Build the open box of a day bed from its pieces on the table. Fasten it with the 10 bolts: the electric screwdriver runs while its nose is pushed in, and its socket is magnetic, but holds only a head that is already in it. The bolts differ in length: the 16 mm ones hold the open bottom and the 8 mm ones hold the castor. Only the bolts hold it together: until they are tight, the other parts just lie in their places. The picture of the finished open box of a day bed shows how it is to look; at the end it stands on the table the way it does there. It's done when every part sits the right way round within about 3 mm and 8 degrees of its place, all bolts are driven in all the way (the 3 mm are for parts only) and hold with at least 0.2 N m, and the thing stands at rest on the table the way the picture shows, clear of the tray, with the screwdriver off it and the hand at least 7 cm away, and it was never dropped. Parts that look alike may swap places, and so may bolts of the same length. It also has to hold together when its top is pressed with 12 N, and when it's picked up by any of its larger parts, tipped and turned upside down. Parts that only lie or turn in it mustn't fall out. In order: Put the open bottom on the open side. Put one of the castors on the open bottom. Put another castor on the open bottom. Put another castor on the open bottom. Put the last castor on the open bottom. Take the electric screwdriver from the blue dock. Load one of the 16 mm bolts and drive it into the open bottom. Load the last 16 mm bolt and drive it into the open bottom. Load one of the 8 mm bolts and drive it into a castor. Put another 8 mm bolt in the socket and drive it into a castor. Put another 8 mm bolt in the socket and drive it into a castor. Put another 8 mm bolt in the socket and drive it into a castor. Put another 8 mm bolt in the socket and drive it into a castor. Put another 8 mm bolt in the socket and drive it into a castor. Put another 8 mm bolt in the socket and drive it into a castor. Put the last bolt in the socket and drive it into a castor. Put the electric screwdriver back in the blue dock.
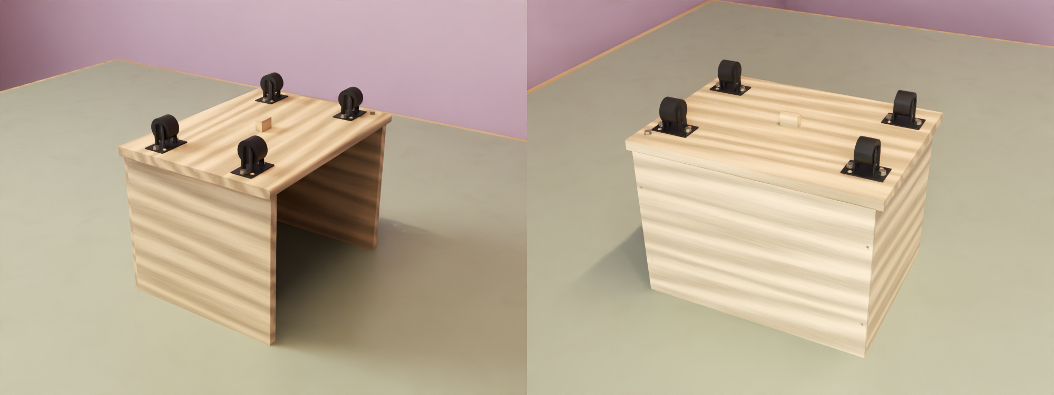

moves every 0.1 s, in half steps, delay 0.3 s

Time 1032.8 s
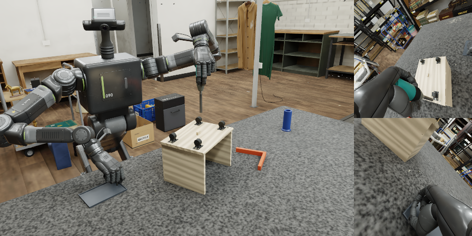C521 R431652471500600505588502452000t518541606i519552607m507545563r490543556l478542551e333596482 L524572523500600497492503600028t514480624i524437625m506436625r490457557l478458551e542549610

R490498492
R488498494
R488498494
R488498494
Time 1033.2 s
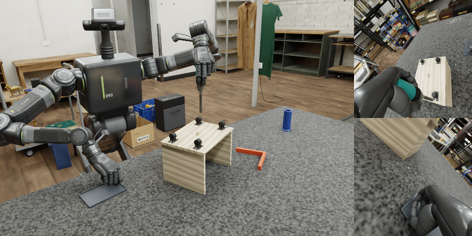C521 R430652469500600505588502452000t518541606i519552607m507545563r490543556l478542551e331595482 L523572523500600497492503600028t514480624i524437625m506436625r490457557l478458551e542549610

R493496497
R498494500
R503490503
R503486503t501506497
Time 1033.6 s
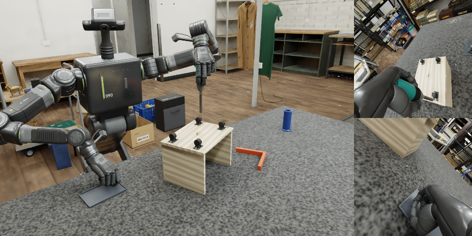C521 R428652468500600505588502452000t518541606i519552607m507545563r490543556l478542551e330593483 L523572523500600497492503600028t514480624i524437625m506436625r490457557l478458551e542549610

R503488503
hold
hold
hold
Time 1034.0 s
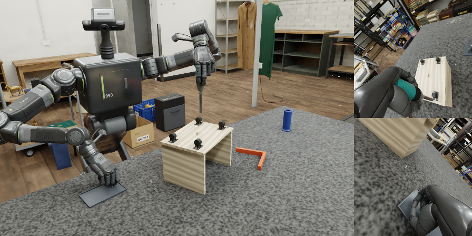C521 R428651468500600505588502452000t518541606i519552607m507545563r490543556l478542551e330593483 L523572523500600497492503600028t514480624i524437625m506436625r490457557l478458551e542549610

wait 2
R500494502t500505497i500496498m500500501r500500501l500499501
R501488504t500502499i500499499m499499505r500500503l500500503
R504480507t500496500i499505500m499499506r500498507l501498507
R506472509498500502500t500497501i499504501m500499509r500498508l501498507
R508470508t500494501i499506501m500500506r500498506
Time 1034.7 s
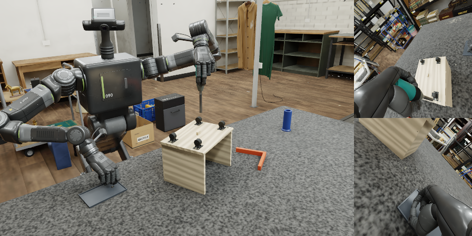C521 R428650468500600505588502452000t518541606i519552607m507545563r490543556l478542551e330593483 L523572523500600497492503600028t514480624i524437625m506436625r490457557l478458551e542549610

R508474506m500500505r500499503l500499503
R505484503t500497500
Rr500500501
R498496502
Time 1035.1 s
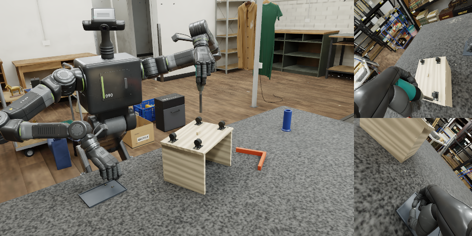C521 R429645469499600504588503452000t518537607i518558608m506543572r490540565l479539559e331592482 L523572523500600497492503600028t514480624i524437625m506436625r490457557l478458551e542549610

hold
Li498511497
hold
hold
Li498511496
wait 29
R498498498
R493498489
R487496480
R486496474
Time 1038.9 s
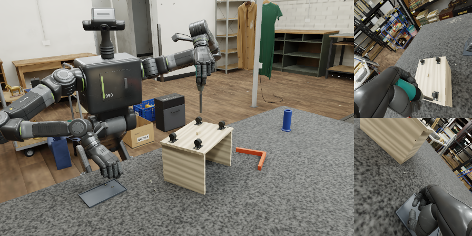C521 R430644470499600504588503452002t517535606i518560608m506543574r490540566l479539560e331592481 L523572523500600497492503600029t514480624i524437625m506436625r490457557l478458551e542549610

R486496476
hold
hold
hold
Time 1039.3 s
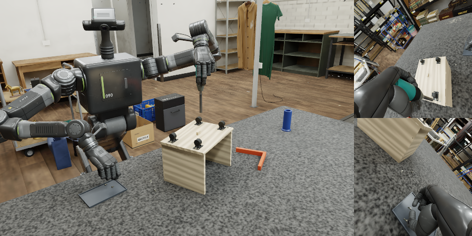C521 R428644467499600505588503452002t517535606i518560608m506543574r490540566l479539560e330591482 L523572523500600497492503600029t514480624i524437625m506436625r490457557l478458551e542549610

hold
hold
hold
hold
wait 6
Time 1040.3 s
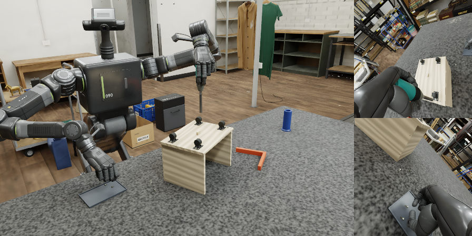C521 R427644465499600504588503452002t517535606i518560608m506543574r490540566l479539560e329590482 L523572523500600497492503600029t514480624i524437625m506436625r490457557l478458551e542549610

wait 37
Lt500475493
Lm500514493
hold
hold
Lm499513494
hold
hold
hold
hold
hold
hold
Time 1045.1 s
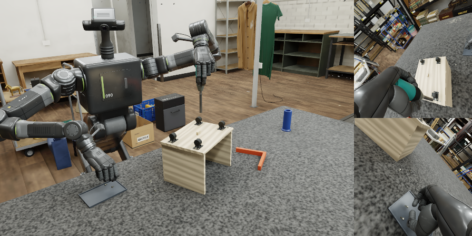C521 R427644465499600504588503452002t517535606i518560608m506543574r490540566l479539560e329590482 L523572523500600497492503600028t514480624i524437625m506436625r490457556l478458551e542549610

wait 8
Lt501475493
hold
hold
hold
hold
R500494500
R502486498
R506484492500502498500
R513490487500506498500
R513504487
R506518492
R502522498
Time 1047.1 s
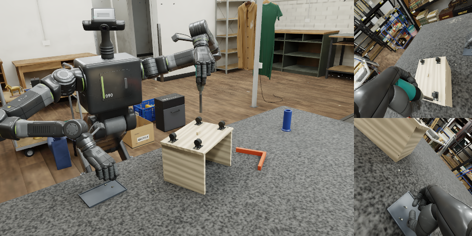C521 R428642464499600504588503452002t517535606i518560608m506543574r490540566l479539560e330590481 L523572523500600497492503600028t514480624i524437625m506436625r490457556l478458551e542549610

R498518502
R498510502
R498504502
hold
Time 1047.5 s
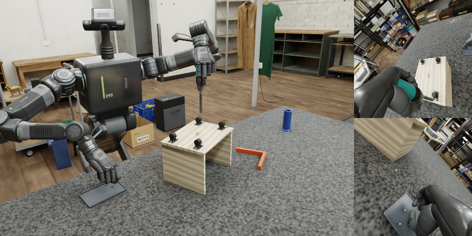C521 R430645462500600505586503450002t517535606i518560608m506543574r490540566l479539560e332592481 L524572523500600497492503600028t514480624i524437625m506436625r490457556l478458551e542549610

hold
hold
hold
hold
